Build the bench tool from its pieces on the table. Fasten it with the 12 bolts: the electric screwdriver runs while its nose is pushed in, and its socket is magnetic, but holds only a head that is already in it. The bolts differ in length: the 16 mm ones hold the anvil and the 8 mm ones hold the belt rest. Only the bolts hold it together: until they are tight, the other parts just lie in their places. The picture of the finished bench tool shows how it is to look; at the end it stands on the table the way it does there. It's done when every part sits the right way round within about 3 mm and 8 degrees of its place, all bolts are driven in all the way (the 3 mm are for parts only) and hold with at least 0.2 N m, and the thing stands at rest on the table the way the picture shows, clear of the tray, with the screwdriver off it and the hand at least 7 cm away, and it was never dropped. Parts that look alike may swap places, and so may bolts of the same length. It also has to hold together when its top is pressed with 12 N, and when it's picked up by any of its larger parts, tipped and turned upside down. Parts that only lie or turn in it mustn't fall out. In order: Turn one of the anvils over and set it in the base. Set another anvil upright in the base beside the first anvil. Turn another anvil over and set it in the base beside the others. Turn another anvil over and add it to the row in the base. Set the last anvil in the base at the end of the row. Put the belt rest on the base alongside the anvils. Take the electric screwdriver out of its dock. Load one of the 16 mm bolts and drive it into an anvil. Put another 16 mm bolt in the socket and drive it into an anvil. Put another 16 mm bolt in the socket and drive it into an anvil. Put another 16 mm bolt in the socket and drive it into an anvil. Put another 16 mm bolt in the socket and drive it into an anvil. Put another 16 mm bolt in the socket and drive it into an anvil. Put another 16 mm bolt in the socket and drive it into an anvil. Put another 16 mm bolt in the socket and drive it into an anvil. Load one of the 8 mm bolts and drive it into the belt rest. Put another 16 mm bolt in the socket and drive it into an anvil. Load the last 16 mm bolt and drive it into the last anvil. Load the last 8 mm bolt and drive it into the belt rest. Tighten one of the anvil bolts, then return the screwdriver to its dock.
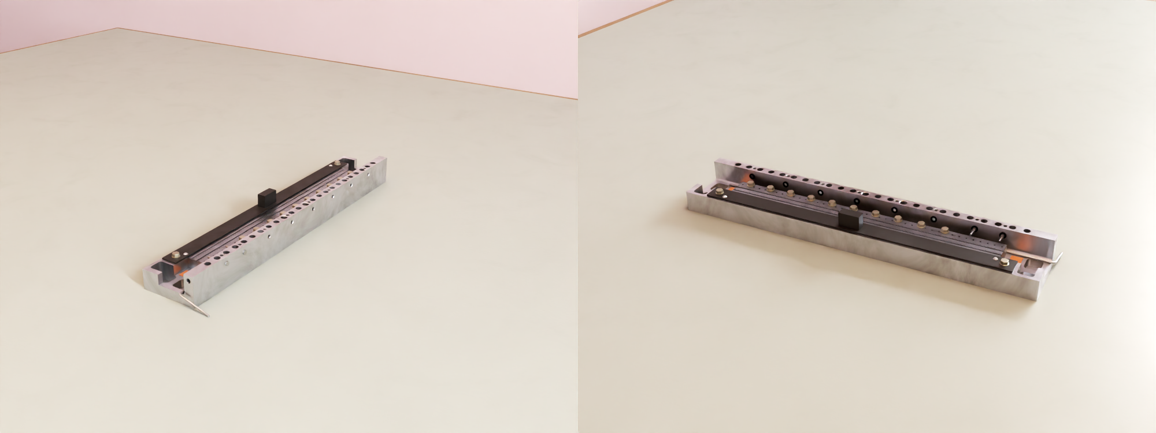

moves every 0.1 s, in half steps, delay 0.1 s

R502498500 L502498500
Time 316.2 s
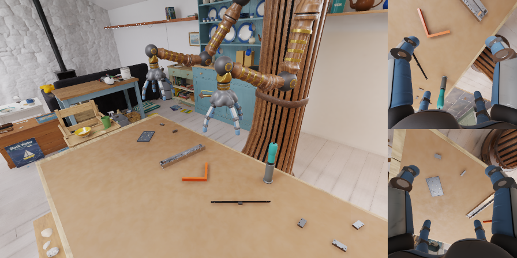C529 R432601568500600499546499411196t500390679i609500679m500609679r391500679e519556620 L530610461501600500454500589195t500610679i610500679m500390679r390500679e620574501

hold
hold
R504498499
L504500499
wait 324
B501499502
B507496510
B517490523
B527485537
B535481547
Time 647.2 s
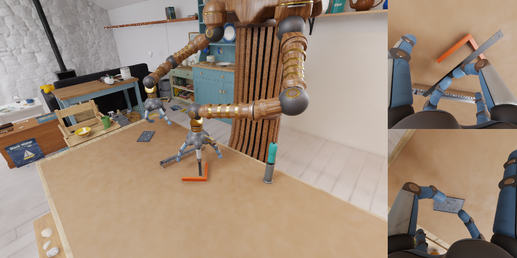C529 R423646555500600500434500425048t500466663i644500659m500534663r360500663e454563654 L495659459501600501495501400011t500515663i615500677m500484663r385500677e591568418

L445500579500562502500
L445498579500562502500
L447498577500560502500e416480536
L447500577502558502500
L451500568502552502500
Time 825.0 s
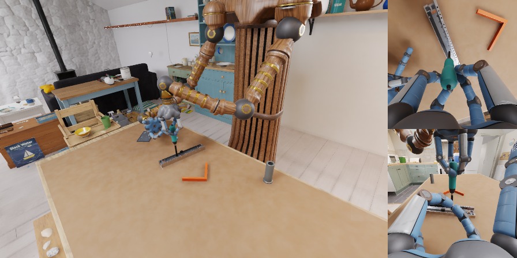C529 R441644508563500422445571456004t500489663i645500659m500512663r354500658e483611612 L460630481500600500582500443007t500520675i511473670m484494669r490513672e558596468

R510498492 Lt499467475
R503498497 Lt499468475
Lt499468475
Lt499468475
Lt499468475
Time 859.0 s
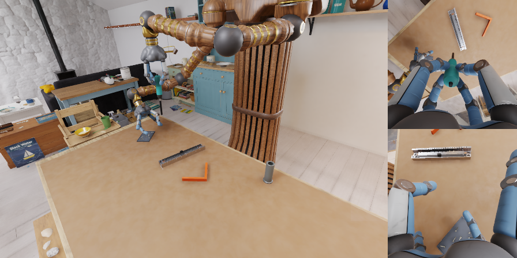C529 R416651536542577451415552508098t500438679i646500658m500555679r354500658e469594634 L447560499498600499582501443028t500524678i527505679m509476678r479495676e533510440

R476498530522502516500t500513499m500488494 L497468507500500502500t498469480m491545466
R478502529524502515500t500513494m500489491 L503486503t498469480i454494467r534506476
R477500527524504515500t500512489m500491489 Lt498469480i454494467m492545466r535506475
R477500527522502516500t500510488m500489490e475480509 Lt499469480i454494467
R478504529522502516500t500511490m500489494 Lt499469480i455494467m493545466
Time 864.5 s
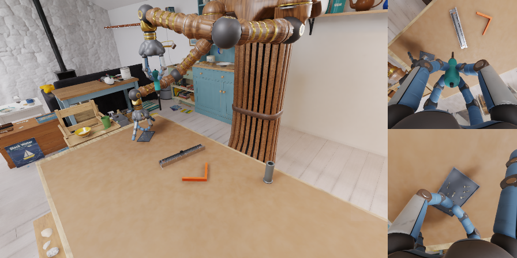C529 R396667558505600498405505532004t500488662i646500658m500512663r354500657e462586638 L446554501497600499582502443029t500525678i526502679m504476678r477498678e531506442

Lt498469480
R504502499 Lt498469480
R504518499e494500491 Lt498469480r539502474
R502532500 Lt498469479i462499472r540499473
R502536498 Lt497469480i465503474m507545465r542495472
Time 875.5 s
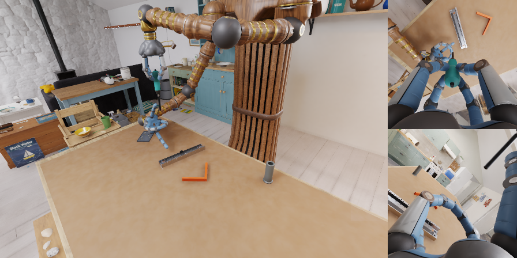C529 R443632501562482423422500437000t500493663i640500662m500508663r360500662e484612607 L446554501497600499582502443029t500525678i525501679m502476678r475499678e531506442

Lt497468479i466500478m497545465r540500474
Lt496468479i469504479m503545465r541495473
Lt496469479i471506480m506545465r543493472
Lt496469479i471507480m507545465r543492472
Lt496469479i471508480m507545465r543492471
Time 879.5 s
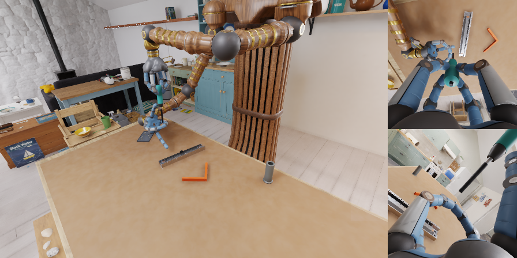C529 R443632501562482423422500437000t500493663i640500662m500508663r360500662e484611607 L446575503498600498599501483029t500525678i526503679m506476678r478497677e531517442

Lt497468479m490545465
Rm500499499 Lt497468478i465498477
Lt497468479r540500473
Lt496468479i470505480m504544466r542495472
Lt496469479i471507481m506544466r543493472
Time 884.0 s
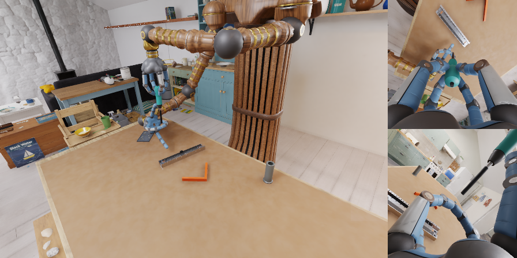C529 R443632501562482423422500437000t500493663i640500662m499508663r360500662e484612607 L445575499497600500555501417029t500525678i525502679m503476678r476498678e533515440

Rm501499499 Lt496468478i464498477r538504473
Lt496468479i466500478
Lt496468479i468503479m501544467r541498473
Lt496468479i470505480m504543467r542496472
Rm500499499 Lt496468479i470506480m505543467r542495472
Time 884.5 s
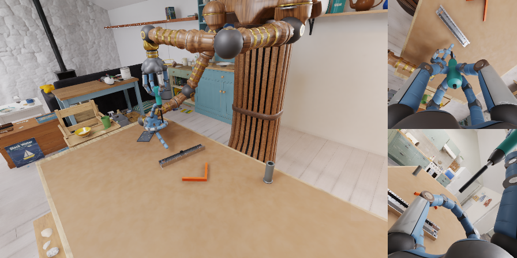C529 R443632501562482423422500437000t500493663i640500662m500508663r360500662e484612607 L445575499497600500555501417028t500525678i520496677m492477678r472504679e533515440

Lt496468479i470507480m505544467r543495471
Lt496468479m505544467r544495469
Lt496468479i469507479r545495469
Lt496468479r545496468
Lt496468479m504544467
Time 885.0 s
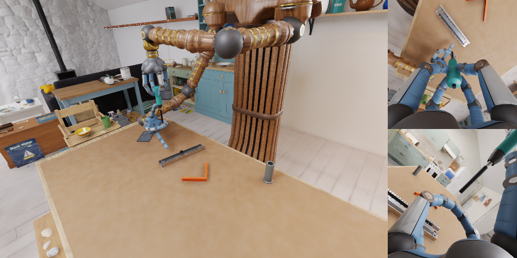C529 R443632501562482423422500437000t500493663i640500662m500508663r360500662e484612607 L445575499497600500555501417029t500525678i521498678m495476678r472502679e533515440

Lt496468479
Lt496468479r545497468
L504496501500492502500t496468479r545498467
L505496503500480502500t496468479
Rm499499499 L507496503500472500500t496468479i465501477m497544467r544501467
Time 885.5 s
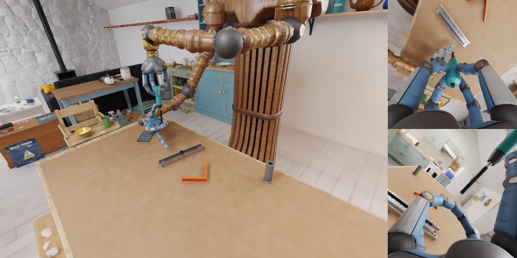C529 R443632501562482423422500437000t500493663i640500662m500508662r360500662e484612607 L445575499497600500557502418029t500525678i524502679m502476678r475498678e533515440

L507496505500468500500t496468479m495544467r544502467
L506496507500468500500t496468479i464499477r543503468
L505496505500468500500t496468479r542504469
L505496503500468500500t496468479i464498477m493544467r541504469
L503496505500470500500t496468479r541504470e493498508
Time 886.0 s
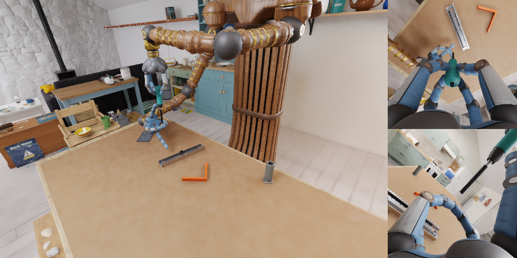C529 R443632501562482423422500437000t500493663i640500662m499508662r360500662e484612607 L446575501497600499579502438029t500525678i525503679m503476678r476498678e532516440

Re491496496 L503496505500470500500t496468479i464498477r540504471
L505496505500468500500t496468479r539504473
L505496503500476500500t496468478r539504472
L504500501500490500500t496468479
Lt496468479
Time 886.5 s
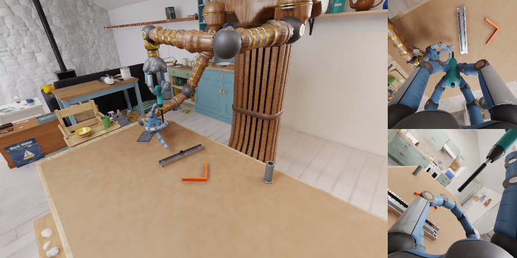C529 R443632501562482423422500437000t500493663i640500662m499508662r360500662e484612607 L446575502498600498593501462029t500525678i523500678m499476678r474500678e532515441

Lt496468479i467503478r541499472
Rm501499500 Lt496468479i468504479m503543467
Lt496468479i469505479r542497472
Lt496468479r542497471
Rm500499499 Lt496468479m503543467r543497470
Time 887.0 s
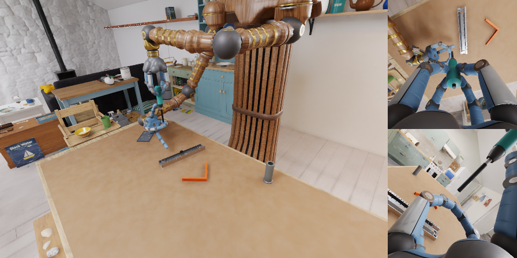C529 R443632501562482423422500437000t500493663i640500662m500508663r360500662e484612607 L446575502498600498593501463029t500525678i521498678m495476678r473503679e532515441

L504496501500498500500t496468478i468505478r543497469
Lt496468479m503544467
Lt496468479i468505478
Lt496468479m503544467r543497469
L504496499t496468479i467505478r544497469
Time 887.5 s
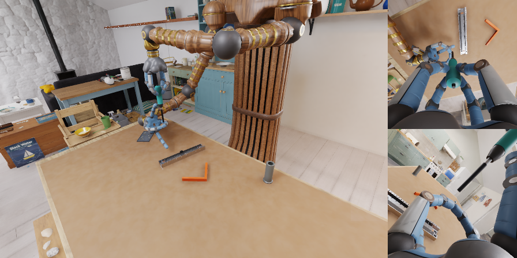C529 R443632501562482423422500437000t500493663i640500662m500508663r360500662e484612607 L446575502498600498593501464029t500525678i522499678m496476678r473502678e532515442

Lt496468479i467505478r544498468
Lt496468479r545498467
Lt496468479r545499467
Lt496468479
Lt496468479i465501477r544501467
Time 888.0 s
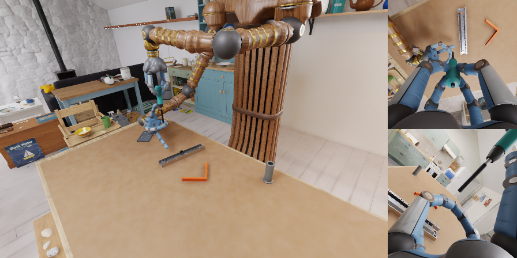C529 R443632501562482423422500437000t500493663i640500662m500508663r360500662e484612607 L446575502498600499593501464029t500525678i524502678m501476678r474499678e532515441

Lt496468479r543502467
Lt496468479i465500477m496543467r543503468
Lt496468479
Lt496468479i465499477r542504469
Lt496468478
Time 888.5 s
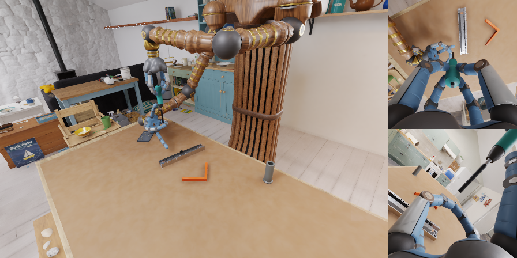C529 R443632501562482423422500437000t500493663i640500662m500508663r360500662e484612607 L446575502498600498593501464029t500525678i524502679m502476678r475498678e532515441

Lt496468479m496543467r541504470
Lt496468479r540503471
Lt496468479r540503472
Lt496468479
Lt496468479
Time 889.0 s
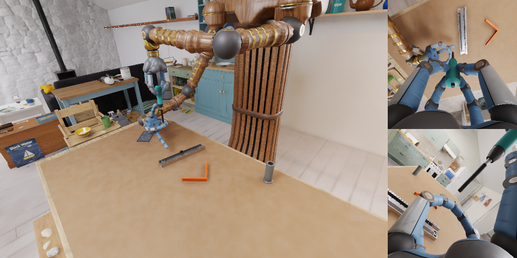C529 R443632501562482423422500437000t500493663i640500662m500508663r360500662e484612607 L446575502498600498593501464029t500525678i523500678m498476678r474501678e532515441

Rm499499499 Lt496468478i467503478m501543467r541500471
Lt496468478
Lt496468479
Rm500499499 Lt496468479
Lt496468479r542499470
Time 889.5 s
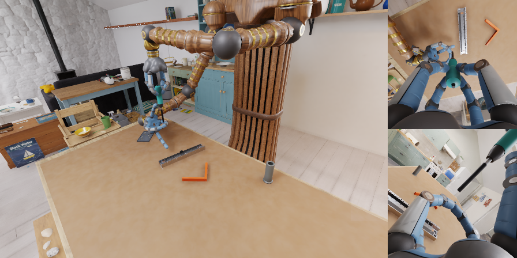C529 R443632501562482423422500437000t500493663i640500662m499508663r360500662e484612607 L446575502498600498593501464029t500525678i523499678m497476678r473501678e532515441

Lt496468479
Lt496468479i467504478m502543467
R504496501 Lt496468479
R508492498 Lt496468479
R514488497 Lt496468479i466503478r543500469
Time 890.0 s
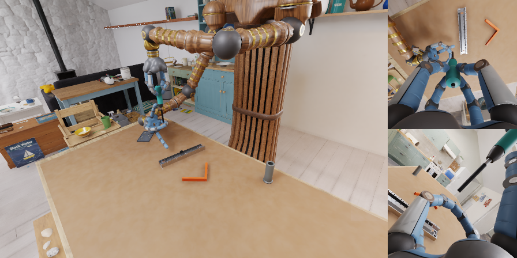C529 R443631501562482423422500437000t500493663i640500662m499508663r360500662e484612607 L446575502498600498593501464029t500525678i523500678m499476678r474500678e532515441

R516486497498500502500 Lt496468479r544500468
R514484499 Lt496468479
R512486499 Lt496468479
R510488500 Lt496468478r543501468
R508490500 Lt496468479
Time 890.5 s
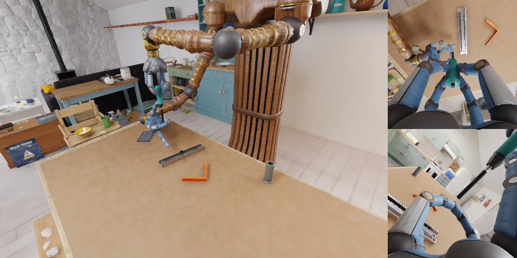C529 R446628500562483423422499437000t500493663i640500662m499508663r360500662e488614608 L446575502498600499593501464029t500525678i523501678m499476678r474500678e532515441

R506492501 Lt496468479
R506490499 Lt496468479
R504490499m501499499 Lt496468479i466502478
R502490502 Lt496468479
R502492502 Lt496468479
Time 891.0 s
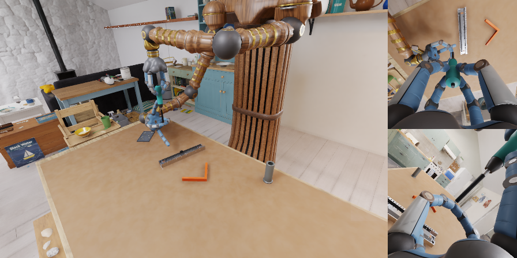C529 R446626500562482423422499437000t500493663i640500662m500508663r360500662e489614608 L446575502498600498593501464029t500525678i523501678m499476678r474500678e532515442

R504492501 Lt496468479
R504492501m500499499 Lt496468479i466501478r543502469
R502492502 Lt496468479
R502492500 Lt496468479
R502494500 Lt496468479r542501470
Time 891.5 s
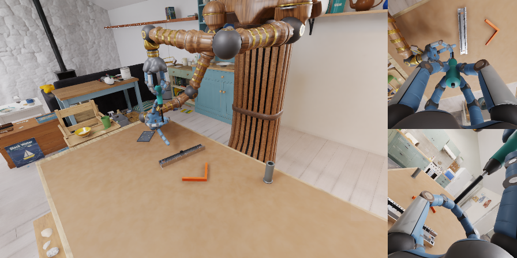C529 R446625500562482423422499437000t500493663i640500662m500508663r360500662e489614609 L446574502498600499593501464029t500525678i523500678m499476678r474501678e532515442

Lt496468479
Lt496468479m501543468
Lt496468479i466503478
Lt496468479
Lt496468479
R502500502 Lt496468479
R502504502 Lt496468479
R504506501 Lt496468478r543500469
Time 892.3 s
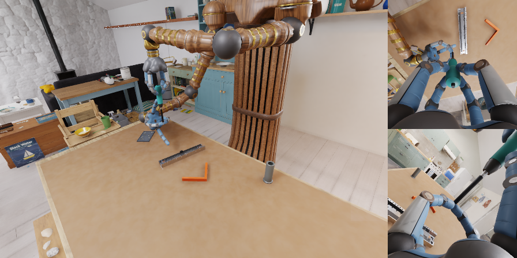C529 R446625500562482423422499437000t500493663i640500662m500508663r360500662e489614608 L446574502498600499593501464029t500525678i523500678m498476678r474501678e532515441

R504508501 Lt496468479
Lt496468478i466503477
R504500499 Lt496468479
Lt496468479r543501469
Lt496468479
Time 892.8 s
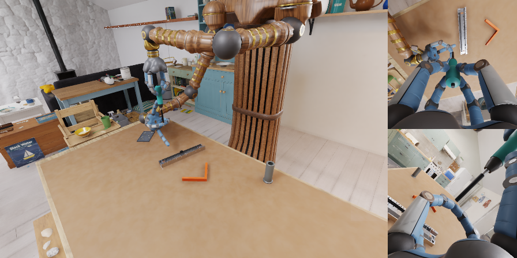C529 R446626500562482423422499437000t500493663i640500662m500508663r360500662e489614608 L446575502498600499593501464029t500525678i523500678m499476678r474500678e532515441

Lt496468479
Lt496468479
R504500501 L504496501500494500500t496468479
R504506501 L503496503500484500500t496468479
R500510502 L503496503500478502500t496468479
R494512501 L503496503500478502500t496468479
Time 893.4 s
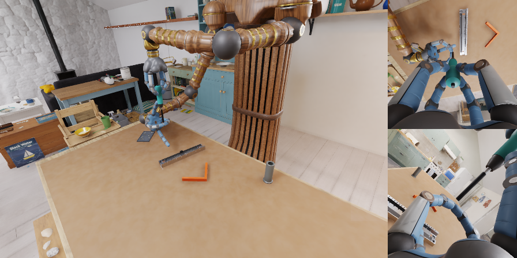C529 R446627500562482423422499437000t500493663i640500662m500508663r360500662e489614608 L446575502498600498595501469029t500525678i523500678m499476678r474500678e531515442

R490512502 L505496503500484500500t496468479
R488512502 L504496501500492500500t496468479
R490506502500500502500 Lt496468479
R496500501 Lt496468479
Lt496468479
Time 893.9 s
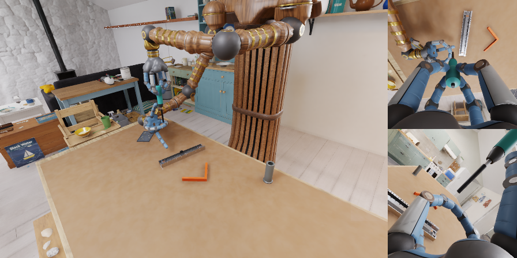C529 R442631501562483424422499437000t500493663i640500662m500508663r360500662e485612607 L446575502498600498598502481029t500525678i523500678m499476678r474500678e531516442

Lt496468479
Lt496468479
Lt496468479
L502496502t496468479
Lt496468479
Lt496468479
Lt496468479
Lt496468479
Lt496468479r543502469
Lt496468479
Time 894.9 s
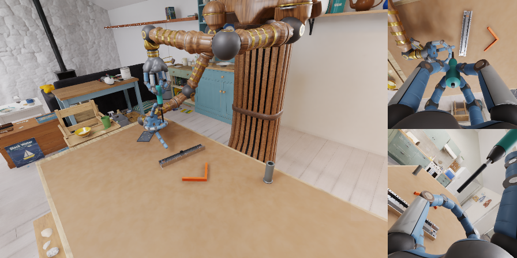C529 R443631501562483423422499437000t500493663i640500662m500508663r360500662e484612607 L446575503498600498598502481029t500525678i523500678m499476678r474500678e531516442

Lt496468479i466502477
Lt496468479m501543468
Lt496468479
Lt496468479
Lt496468479
Lt496468479
Lt496468479
Lt496468479
Lt496468479
Lt496468479r543501469
Lt496468479
Lt496468479
Lt496468479
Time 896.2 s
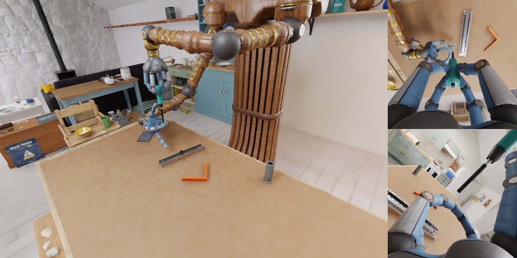C529 R443631501562483423422499437000t500493663i640500662m500508663r360500662e484612607 L446575503498600498598502481029t500525678i523500678m499476678r474501678e531516442

Lt496468479
Lt496468479m502543468
Lt496468479i465503477
Lt496468479
Lt496468479
Lt496468479r543501468
Lt496468479i465502477
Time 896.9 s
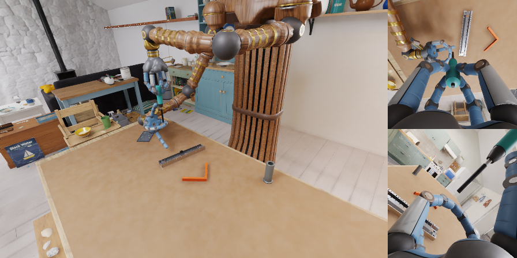C529 R443631501562483423422499437000t500493663i640500662m500508663r360500662e484612607 L446575503498600498598502481029t500525678i523501678m499476678r474500678e531516442

Lt496468479
Lt496468479r543502468
Lt496468479
Lt496468479
Lt496468479
L504496499500496500500t496468479
L504496501500488500500t496468479
L503496503500484500500t496468479
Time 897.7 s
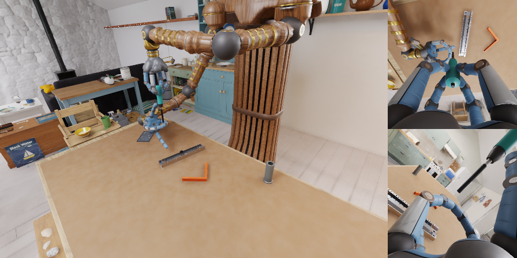C529 R443631501562483423422499437000t500493663i640500662m500508663r360500662e484612607 L446575503498600498599502484029t500525678i523501678m500476678r474500678e531516442

L503496503498488500500t496468479i465501477
Lt496468479m500543468
Lt496468479
Lt496468479r543502469
Lt496468479m501543468r542502470
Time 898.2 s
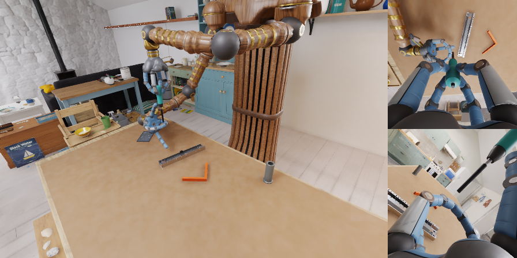C529 R443631501562483423422499437000t500493663i640500662m500508663r360500662e484612607 L446575503498600497600501490029t500525678i523500678m499476678r474501678e530516443

Lt496468479m502543468
Lt496468479i465503477r542501470
Lt496468479
Lt496468479r542501469
Lt496468479r543501469
Lt496468479
Lt496468479
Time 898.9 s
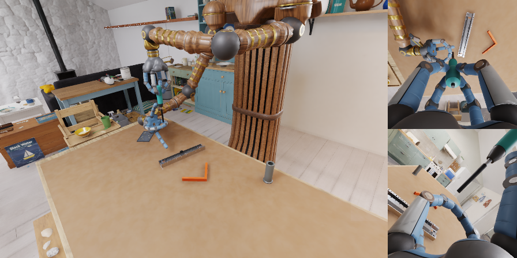C529 R443631501562483423422499437000t500493663i640500662m500508663r360500662e484612607 L446575503498600497600501490029t500525678i523500678m499476678r474501678e531516443

Lt496468479
Lt496468479
Lt496468479
Lt496468479
Lt496468479
Lt496468479
Lt496468479
Lt496468479m502543468
Lt496468479
Lt495468479
Lt495468479
Lt495468479
Lt495468479
Lt495468479
Lt495468479
Lt495468479
Lt495468479
Lt495468479
Lt495468479
Lt495468479
R506496501 Lt495468478
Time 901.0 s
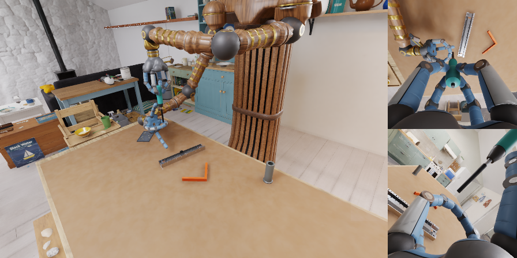C529 R443631501562483423422499437000t500493663i640500662m500508663r360500662e484612607 L446575503498600497600501490029t500525678i523500678m499476678r474501678e531516443

R510492500498500500500 Lt495468478r543501469
R515488501 Lt495468479m502543468
R515486501498500500500e503500505 Lt495468479
R515486501 Lt495468479
R512486499498500498500 Lt495468478
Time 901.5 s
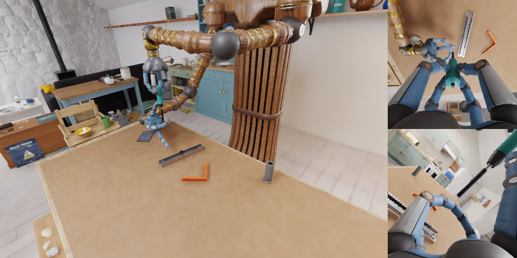C529 R445629501562482424422498437000t500493663i640500662m500508663r360500662e487613608 L446575503498600497600501490029t500525678i523500678m499476678r474500678e531516443

R510488500 Lt495468478
R508490500498500500500 Lt496468479r543501468
R506488501 Lt496468479
R504488501 Lt496468479
R504490501 Lt496468479
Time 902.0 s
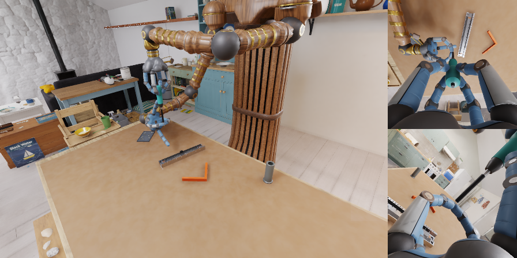C529 R446626501562481424422497438000t500493663i640500662m500508663r360500662e489614608 L446575503498600497600501490029t500525678i524501678m500476678r474500678e531516443

R504492499 Lt496468479r543502468
R504492499 Lt496468479
R504492501 Lt496468479r543502469
Rm500498499 Lt496468478r542502469
R502494500 Lt496468478
